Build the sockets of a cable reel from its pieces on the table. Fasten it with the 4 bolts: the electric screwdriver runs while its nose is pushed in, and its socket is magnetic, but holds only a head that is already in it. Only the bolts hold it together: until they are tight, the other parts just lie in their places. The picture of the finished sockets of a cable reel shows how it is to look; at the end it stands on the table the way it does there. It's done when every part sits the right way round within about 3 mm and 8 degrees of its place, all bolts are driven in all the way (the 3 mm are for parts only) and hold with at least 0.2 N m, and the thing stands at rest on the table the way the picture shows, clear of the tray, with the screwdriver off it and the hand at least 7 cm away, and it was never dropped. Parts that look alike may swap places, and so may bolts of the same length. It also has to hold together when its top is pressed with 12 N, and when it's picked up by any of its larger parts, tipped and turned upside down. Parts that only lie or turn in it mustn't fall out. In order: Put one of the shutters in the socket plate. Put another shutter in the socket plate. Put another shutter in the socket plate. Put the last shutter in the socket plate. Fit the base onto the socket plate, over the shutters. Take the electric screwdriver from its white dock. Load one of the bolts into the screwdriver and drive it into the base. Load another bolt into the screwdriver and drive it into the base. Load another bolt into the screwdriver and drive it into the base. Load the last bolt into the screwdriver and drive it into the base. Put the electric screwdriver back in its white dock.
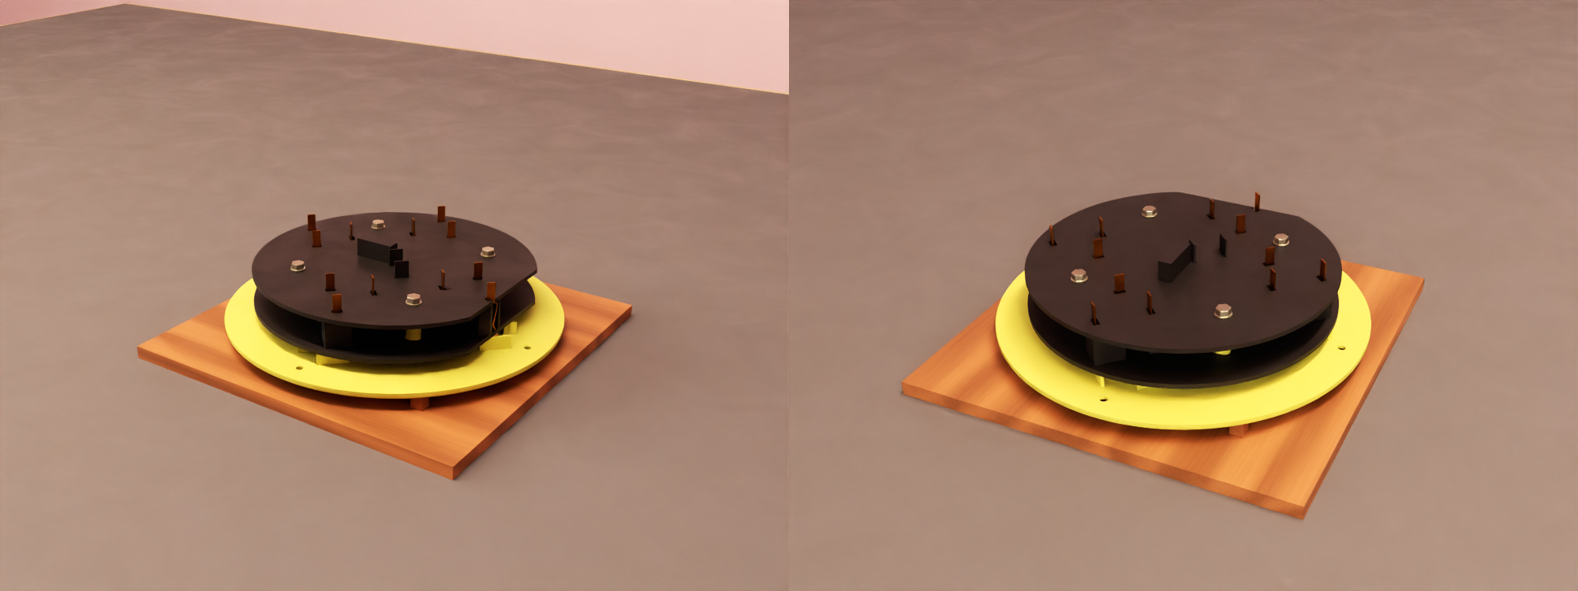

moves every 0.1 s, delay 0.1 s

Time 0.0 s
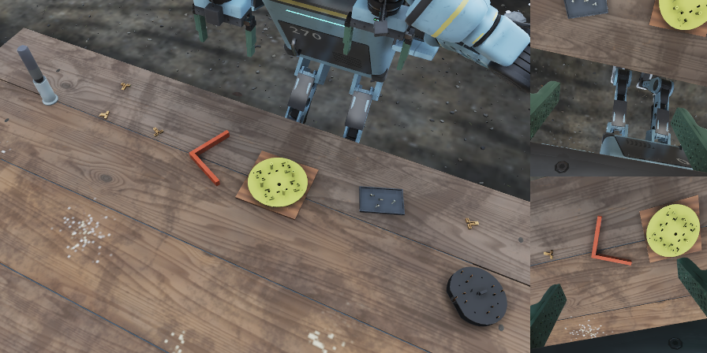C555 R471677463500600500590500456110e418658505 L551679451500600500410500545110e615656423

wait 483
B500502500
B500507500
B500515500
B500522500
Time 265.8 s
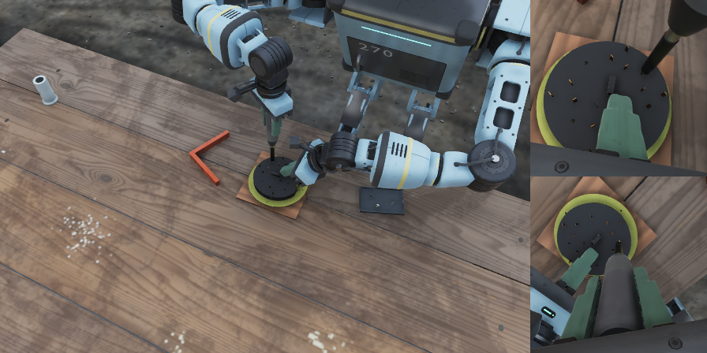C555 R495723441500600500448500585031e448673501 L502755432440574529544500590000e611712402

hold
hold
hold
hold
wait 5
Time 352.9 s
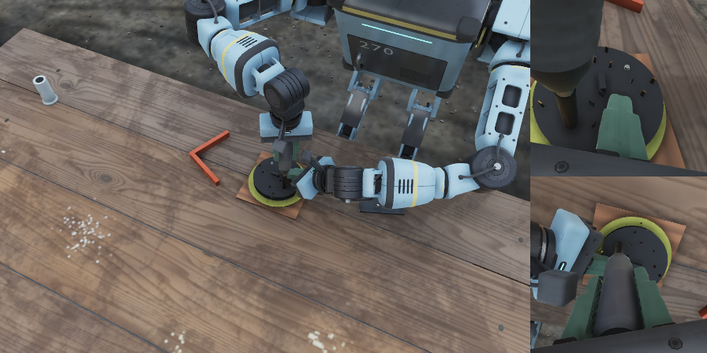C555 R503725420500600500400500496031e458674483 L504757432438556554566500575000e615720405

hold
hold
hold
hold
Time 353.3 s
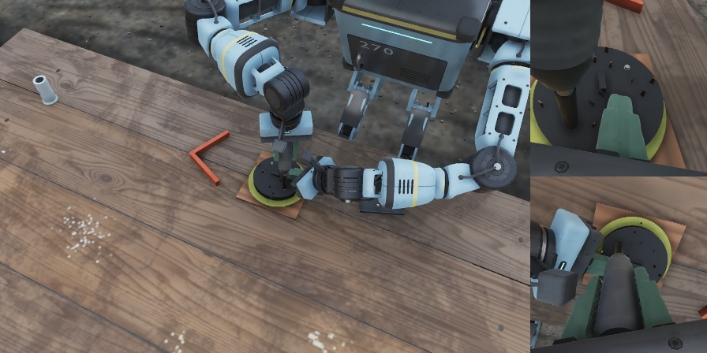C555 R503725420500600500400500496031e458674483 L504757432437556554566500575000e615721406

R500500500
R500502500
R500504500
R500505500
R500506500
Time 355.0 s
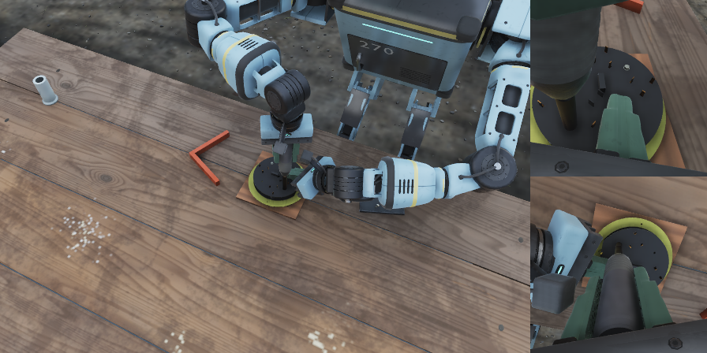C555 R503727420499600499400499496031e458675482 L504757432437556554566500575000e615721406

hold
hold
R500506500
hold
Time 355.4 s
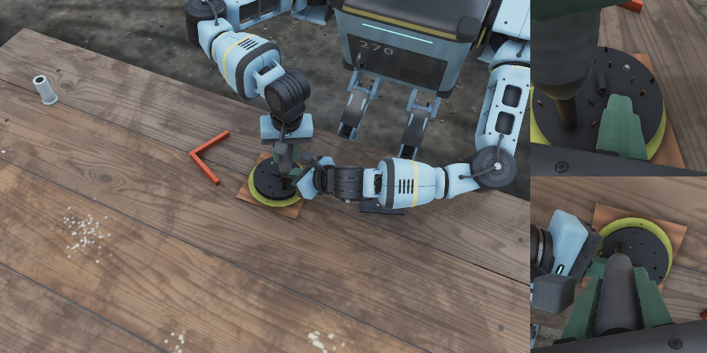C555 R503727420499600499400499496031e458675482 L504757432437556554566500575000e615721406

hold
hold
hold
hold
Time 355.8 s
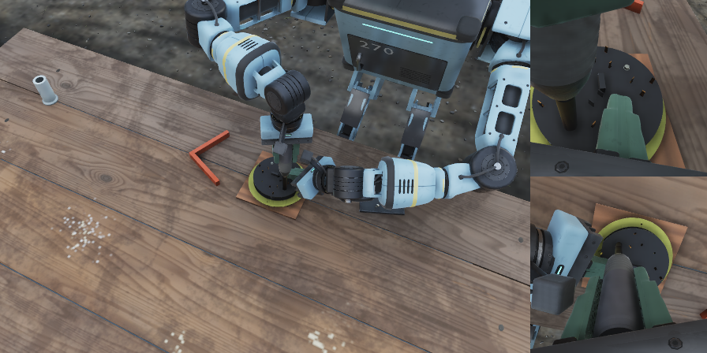C555 R503727420499600499400499496031e458675482 L504757432437556554566500575000e615721406

R500506500
hold
hold
hold
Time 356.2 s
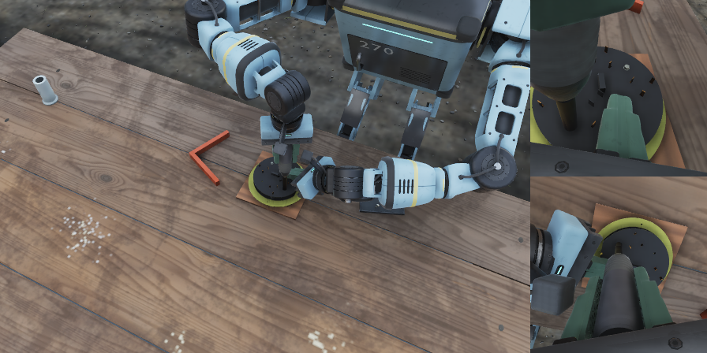C555 R503727420499600499400499496031e458675482 L504757432437556554566500575000e615721406

hold
R500506500
hold
hold
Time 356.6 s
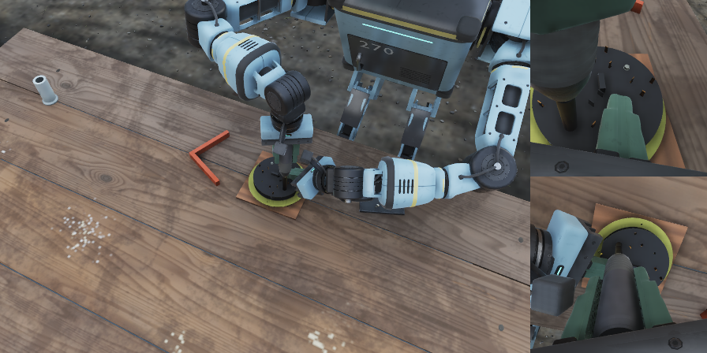C555 R503727420499600499400499496031e458675482 L504757432437556554566500575000e615721406

hold
hold
hold
hold
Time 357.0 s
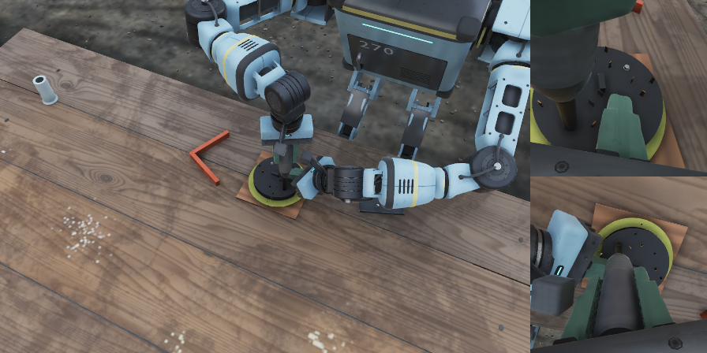C555 R503727420499600500400499496031e458675482 L504757432437556554566500575000e615721406

hold
hold
hold
hold
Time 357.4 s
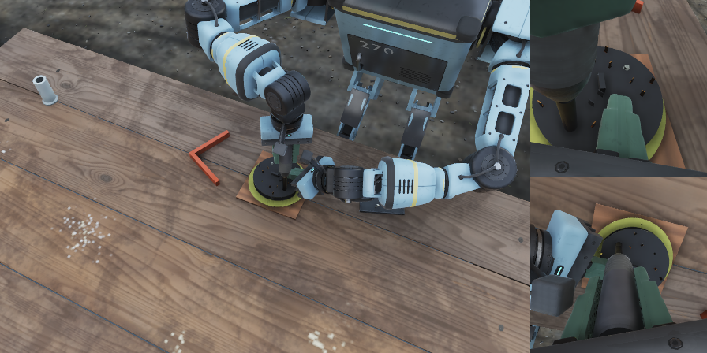C555 R503727420499600499400499496031e458675482 L504757432437556554566500575000e615721406

hold
R500503500
R500500500
R500496500
R501492500
R501487501
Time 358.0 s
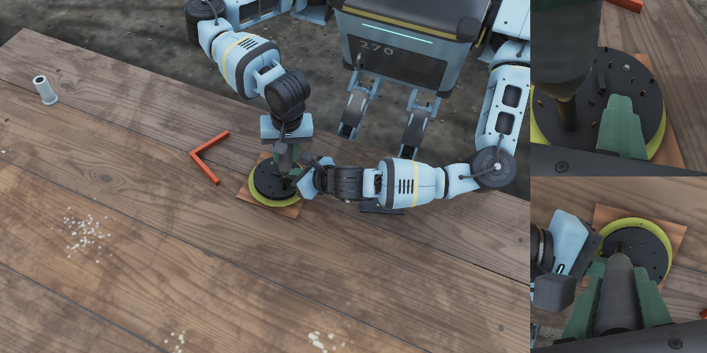C555 R503726420499600500400499496031e458675482 L504757432437556554566500575000e615721406

R501485501
R499489500
R499492499
R500495499
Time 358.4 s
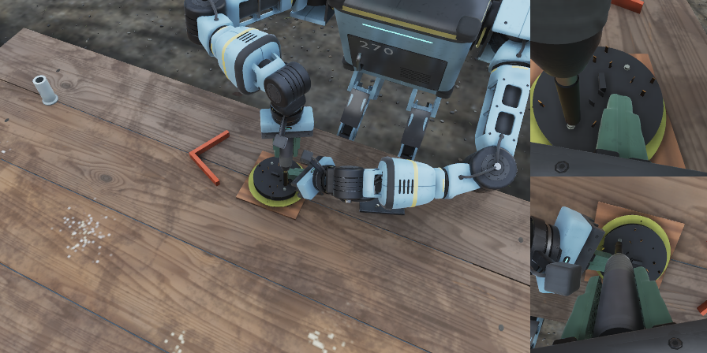C555 R503721420500600500400500496031e458673483 L504757432437556554566500575000e615721406

hold
hold
hold
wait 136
R498499496e502496499
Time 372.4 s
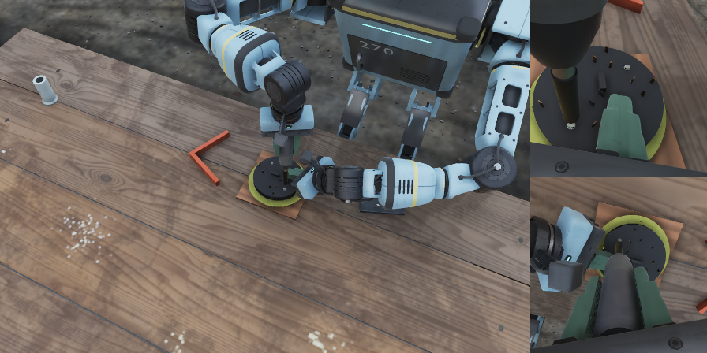C555 R503720420500600500400500496031e458672482 L504757432437556554566500575000e615721406

R495499491 Le499500500
R491500483e506498492
R487502476
R484495469 L501504499
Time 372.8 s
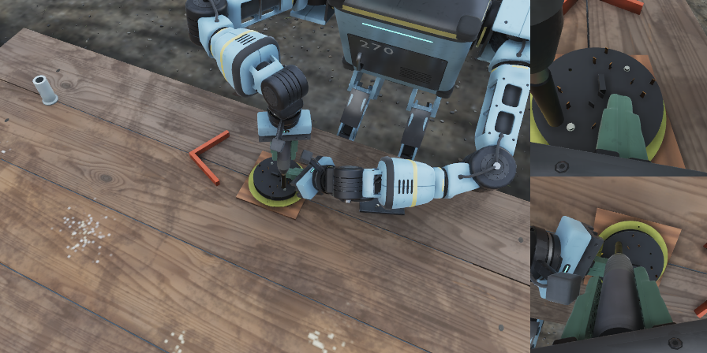C555 R501722416500600501400500496031e460673481 L504757432437556555566500575000e615721406

R484501470 L501501500
R488500476 L501494499
R493499485 L502487499499501499500
R497499493 L508482496496502499500
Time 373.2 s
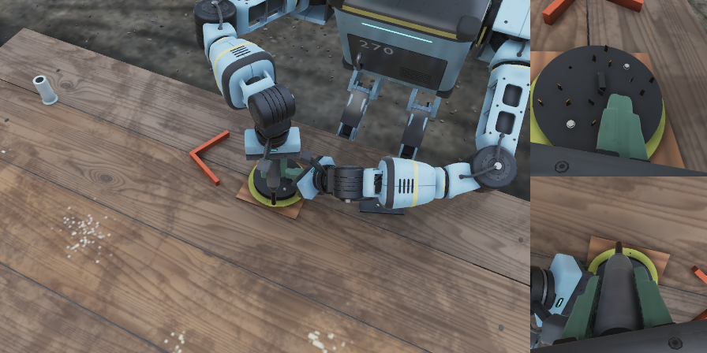C555 R495721404500600500400500496031e465672475 L504756432438557554566500575000e615719405

L516482492494503499500
L525484486491504498500
L534487482488506497500
L540490479486508496500e527477485
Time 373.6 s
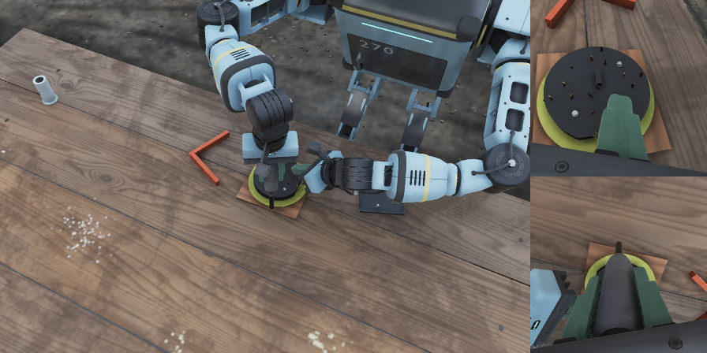C555 R494720402500600500400500496031e466672474 L511749428442563551569505572000e620713401

L542492478485509496500
L544493477485509495500
L545493477485510495500e529477492
L545493477485511494500
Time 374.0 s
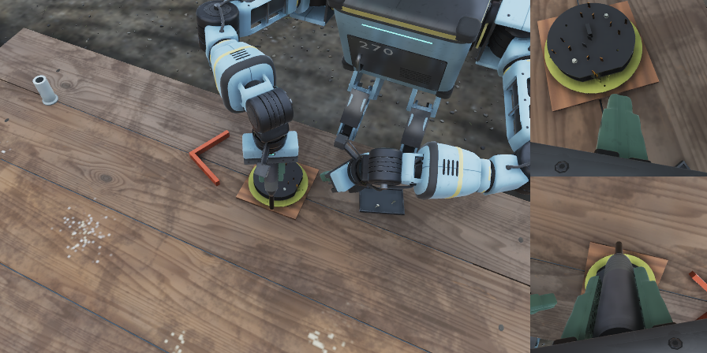C555 R494720402500600500400500496031e466672474 L529745419452577542578515561000e633704396

L544493477486511494500
L544496477487511494500
L545498477487511493500e527484500
L545500477487512493500
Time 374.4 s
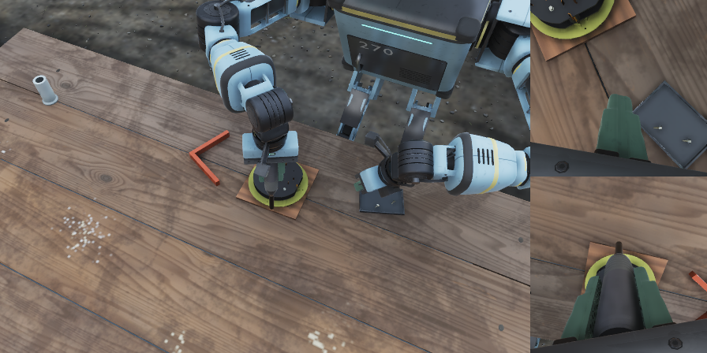C555 R494720402500600500400500496031e466673474 L549742409465588531588520544000e646696394

L544501477487512493500
L544502477488512492500
L544502477489512491500e523488504
L545503477489512491500
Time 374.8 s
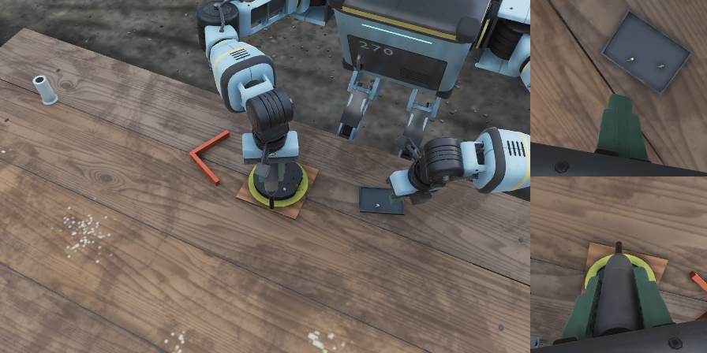C555 R495720402500600500400500496031e466673474 L569742399479596518596516524000e657691396

L544502478489512491500
L540501480491510492500
L533501483493509493500
L523501488495506494500
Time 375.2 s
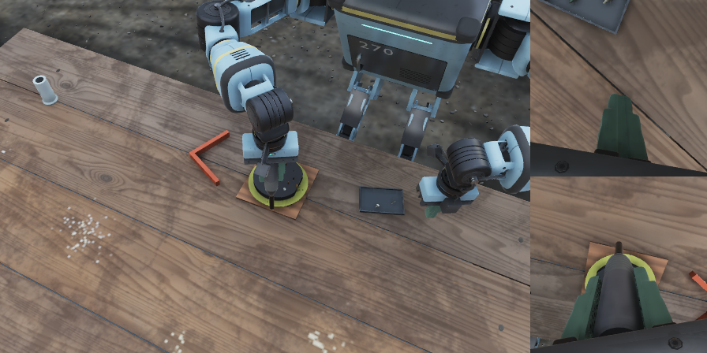C555 R495720402500600500400500496031e466673474 L588743389494600505600506505000e668687399

L514500493497504496500e506495502
L507500497
hold
hold
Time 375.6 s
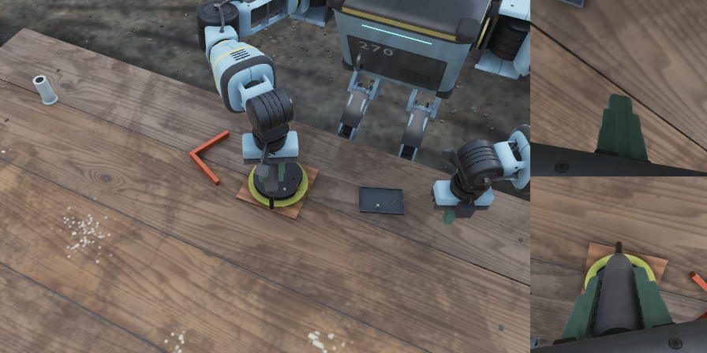C555 R494721402500600500400500496031e466673473 L595743386500600501600500498000e671686400

hold
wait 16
B500498500
B500492500
B500484500
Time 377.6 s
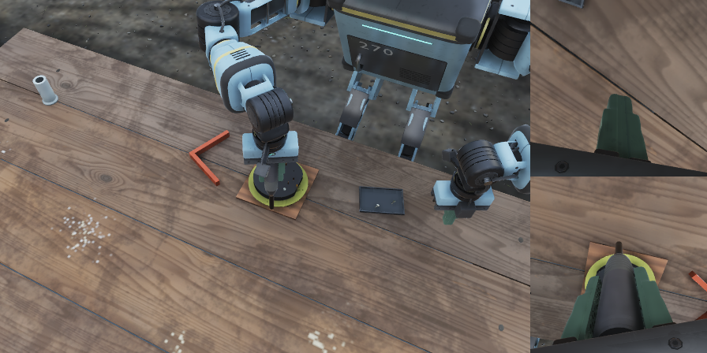C555 R494720402500600500400500496031e466673474 L595743386500600501600500498000e671686400

B500477500
B500475500
B500478500
R501499500 B500485500
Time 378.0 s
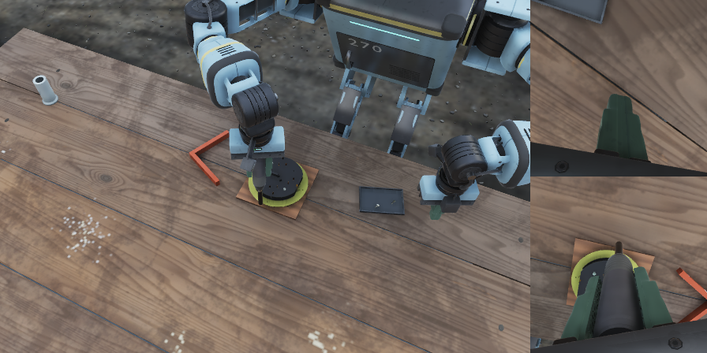C555 R486721406500600500400500496031e458673477 L587743390500600501600500498000e663686404

hold
hold
hold
hold
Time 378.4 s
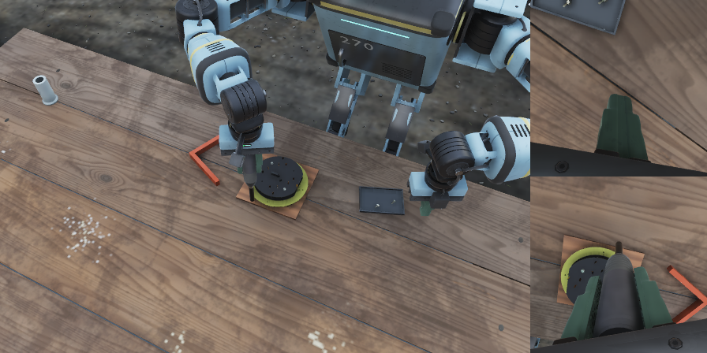C555 R483721408500600500400500496031e454673479 L584743391500600501600500498000e660686406

hold
hold
hold
hold
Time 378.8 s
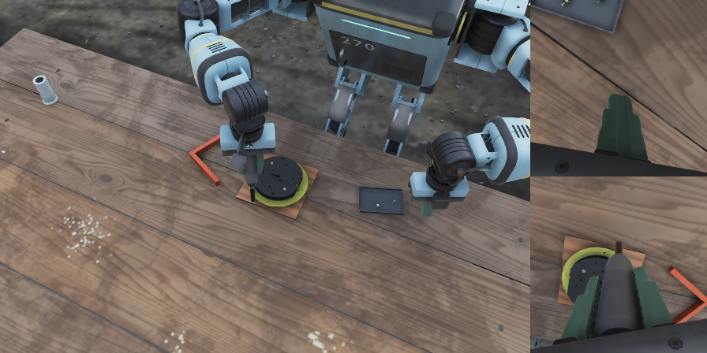C555 R483721408500600500400500496031e455673479 L584743391500600501600500498000e660686406

hold
L500500500
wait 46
L500500500500500500514
R500496500 L500500501500498500510
R502492500 L499501502500495500500
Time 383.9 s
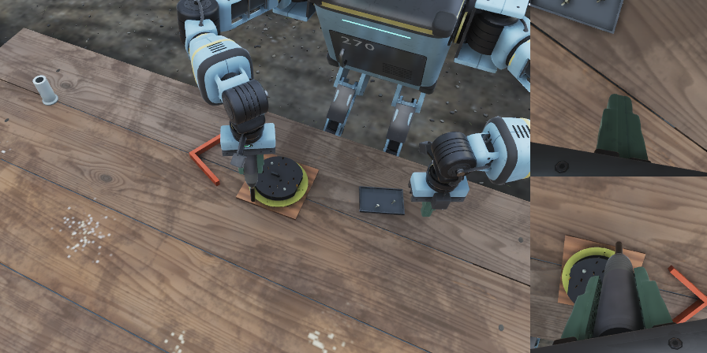C555 R483721407500600500400500496031e455673479 L584743391500600501600500498000e660686406

R508488502 L498502503500490500500
R516486503 L497503505500486500500
R527483505 L497503506500484500500
R537482507 L497503506500482500500
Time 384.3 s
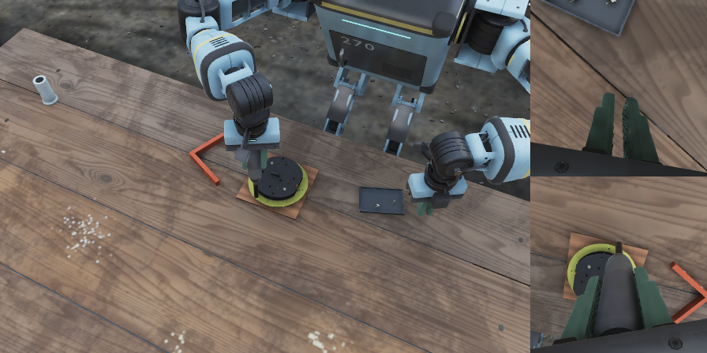C555 R486716408500600500400500496031e455671479 L583744393500600501599500512010e659686405

R544483509 L497503506500481500500
R549484509 L497503506500481500500
R550484509 L497504506500482500500
R549485510 L497504507500482500500
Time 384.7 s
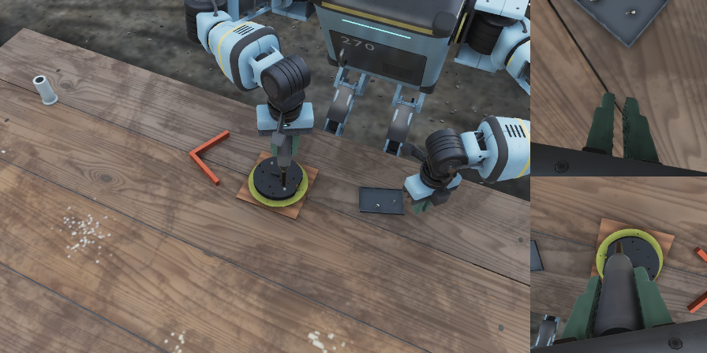C555 R505709412500600500400500496031e461666475 L582745395500600501592500539010e658687405

R542487509 L496504507500481500500e497499499
R533489507 L496504506500481500500
R522493505 L496504506500481500500
R513496503 L496504507500481500500
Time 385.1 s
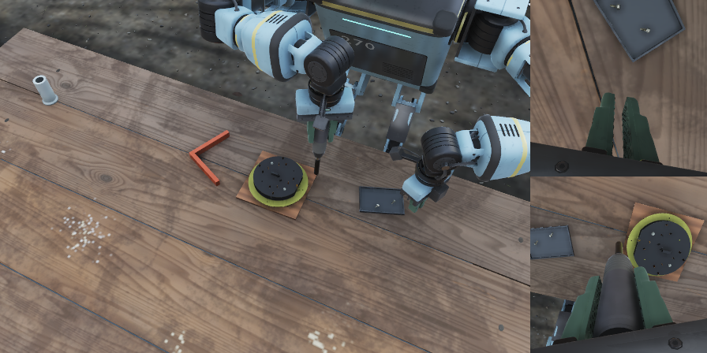C555 R523703416500600500400500496031e469662470 L580747398500600501577500564010e657688404

L496503507500481500500
L497504507500482500500
R500499500 L497504506500482500500
L496504506500481500500
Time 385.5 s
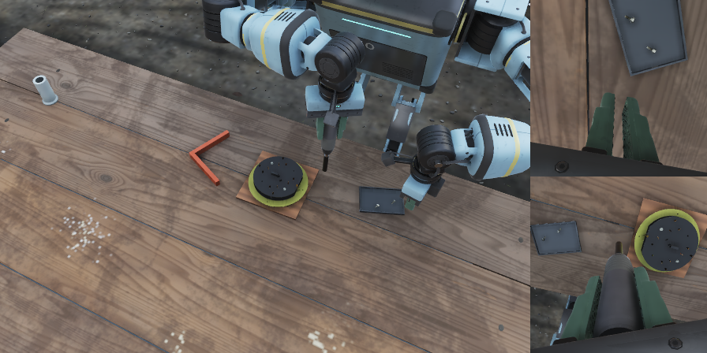C555 R527703417500600500400500496031e471661469 L578749401499600500556500583010e655690404

L496504506500481500500e496500498
L497504506500481500500
L497503506500481500500
L496503506500482500500
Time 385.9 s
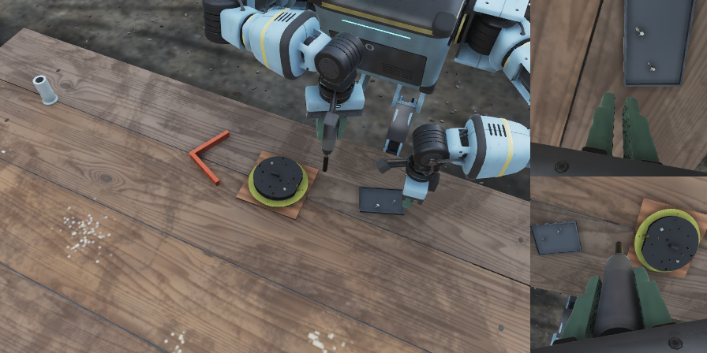C555 R527703417500600500400500496031e471662469 L577751404499600500529500596010e654690403

L496503506500482500500
L496503506500481500500
L496504507500481500500
L497504507500481500500
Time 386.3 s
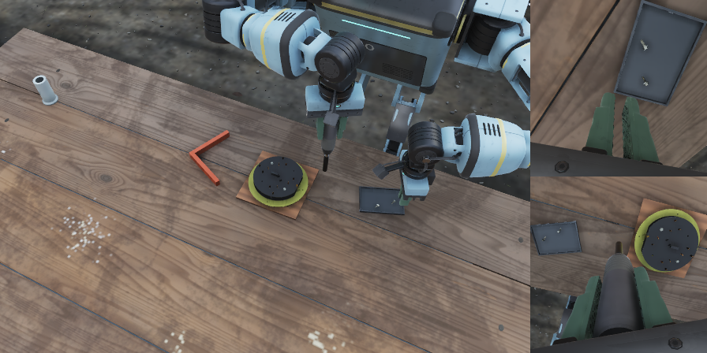C555 R527703417500600500400500496031e471662469 L575752406499600500501500600010e652692403

L497504506500481500500
L497504506500481500500e496501499
L497504506500481500500
L496503506500482500500
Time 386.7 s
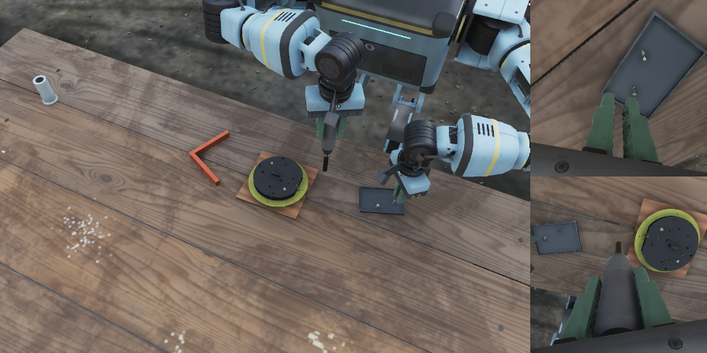C555 R527703417500600500400500496031e471662469 L574754409500600500472500596010e650694403

L496504507500482500500
L497505507500482500500
L498508505500485500500
L498512504500489500500
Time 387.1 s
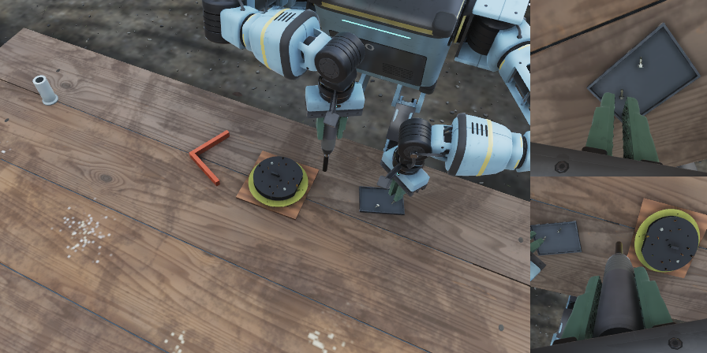C555 R527703417500600500400500496031e471662469 L572756412500600500447500585010e648696402

L499515503500493500500
L499515501
L499512500
L500507500
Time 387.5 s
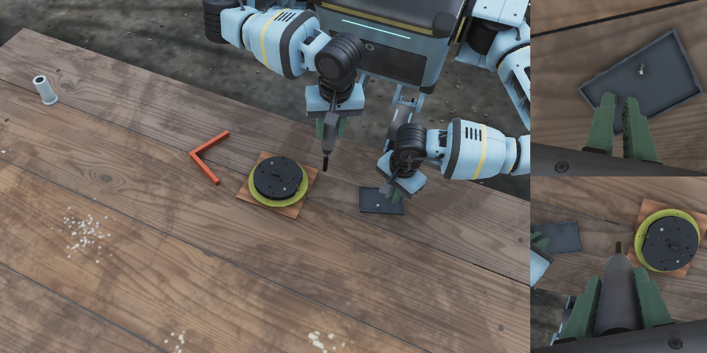C555 R527703417500600500400500496031e471662469 L571762413500600500437500578010e647699403

L500503500
hold
hold
hold
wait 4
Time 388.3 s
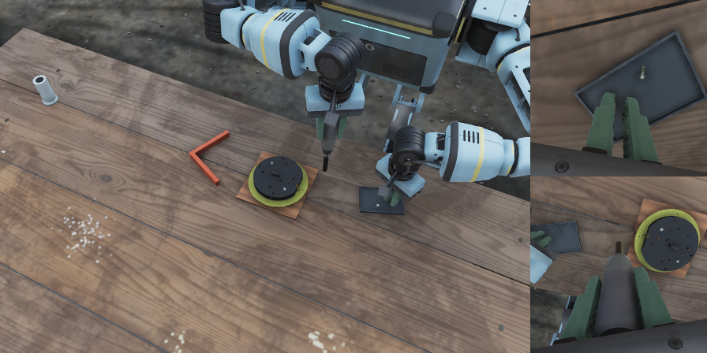C555 R527703417500600500400500496031e471662469 L571764413500600500437500578010e647700403

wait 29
L501502500500499500500
L501504500501498500500
L501507500e501500500
L501508500500499500500
L500507499
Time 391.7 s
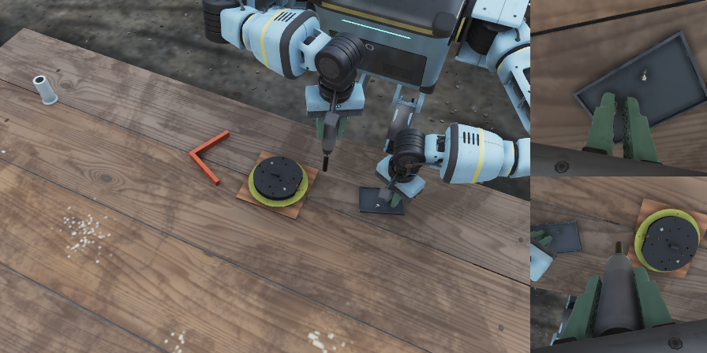C555 R527703417500600500400500496031e471662469 L572765413500600501436499577010e647700403

L500506500
L500504500
hold
L500502500500500500490
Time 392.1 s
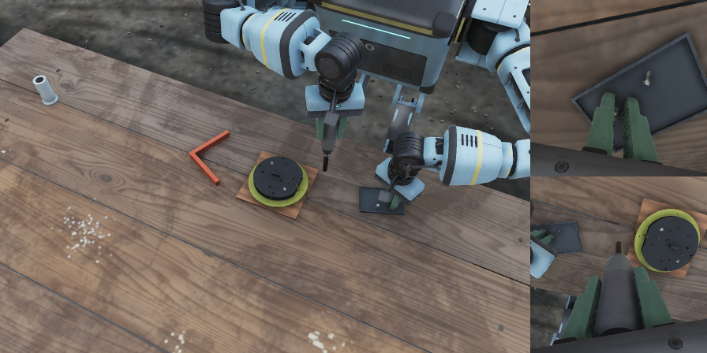C555 R527703417500600500400500496031e471662469 L572768413500600500436500576010e647701403

hold
hold
hold
hold
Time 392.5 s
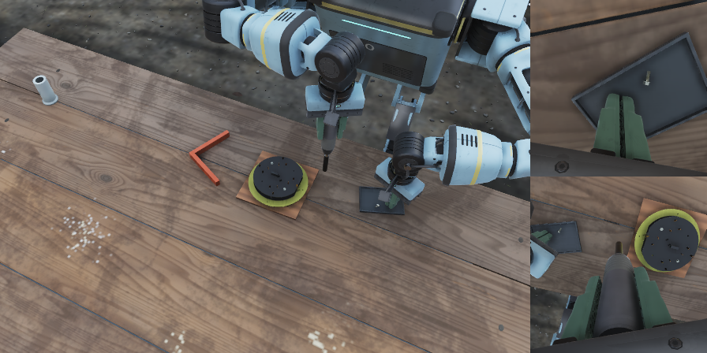C555 R527703417500600500400500496031e471662469 L572768413500600500436500576002e647701403

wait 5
L500501500
L500498500
L500493500501499500500
L498487500501498501500
L496485500503497501500
L493485501505495501500
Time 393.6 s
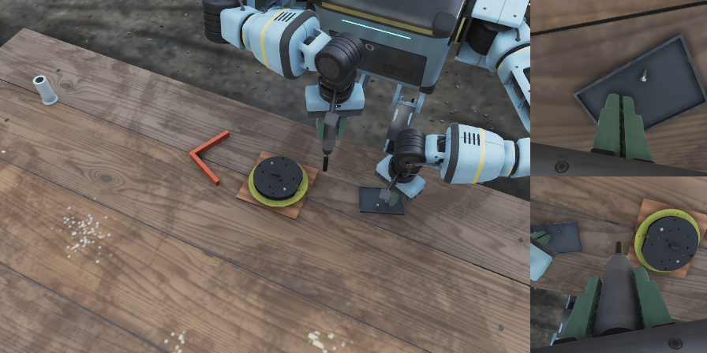C555 R527703417500600500400500496031e471662469 L571764413499600501434498575002e647700403

L489486502508492502500
L485489502511489502500
L483492502512487502500
L483494502513487502500
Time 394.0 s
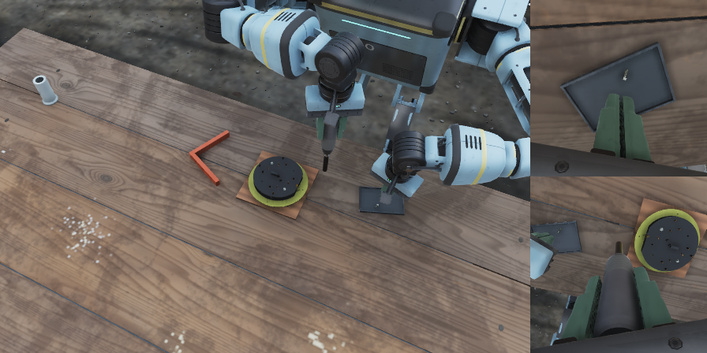C555 R527703417500600500400500496031e471662469 L566758414495599515425487564002e645699402

L483494502514487502500
R500499500 L482494502514487501500
L482493503513487500500e488502499
L482493503513488499500
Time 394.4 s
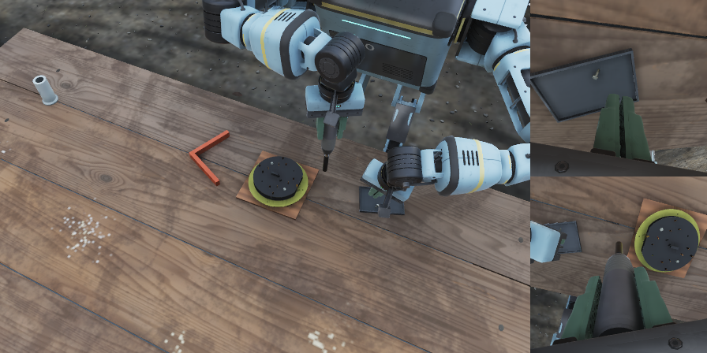C555 R527703417500600500400500496031e471662469 L558756415488594533414474544002e642702402

L483493502514488499500
L483494502515488498500
L483494502515488498500
L483495502514489497500
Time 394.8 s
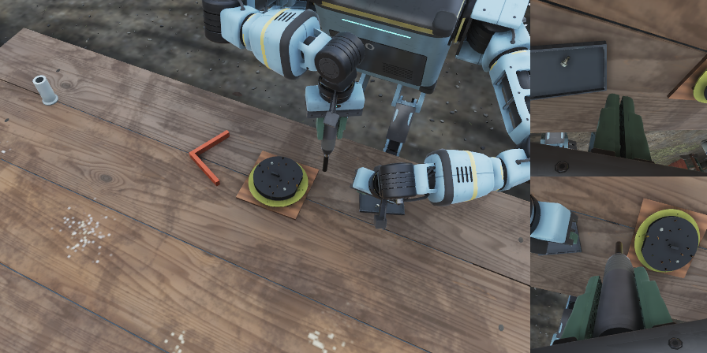C555 R527703417500600500400500496031e471661469 L550752416483585550407469521002e636703402

L483495502515489497500
L483495502515490496500
L483496502515490495500
L482496502515490495500
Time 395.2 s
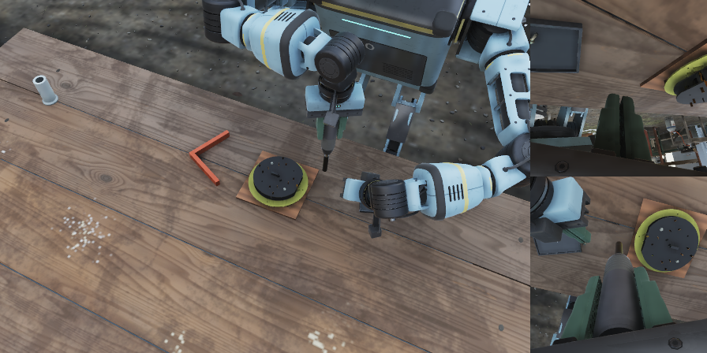C555 R527703417500600500400500496031e471661469 L542750416478573565404472499002e629707402

L483497502515491495500
L483497501516492494500e481505502
L483496501516492494500
L483495501515492494500
